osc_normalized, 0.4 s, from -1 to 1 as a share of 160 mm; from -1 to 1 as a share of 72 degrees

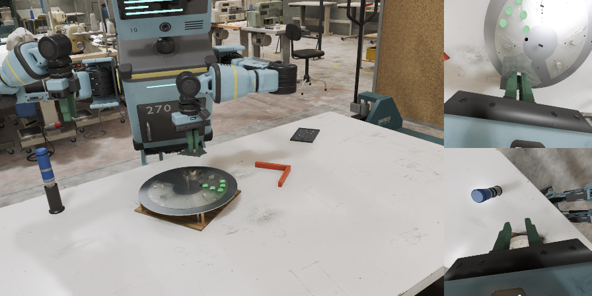R 347 -330 286, 0 0 -100, -95 30 0, 30. L 421 34 152, 0 0 -100, 17 -98 0, 7. Base. Camera 1590 -97 645, -90 17 -39, 21 98 -6

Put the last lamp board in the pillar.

[0.000, 0.000, 0.000, 0.000, 0.000, 0.000, 0.46, -0.064, -0.394, -0.143, -0.003, 0.000, -0.084, 1.00, 0.000, 0.000, 0.000]
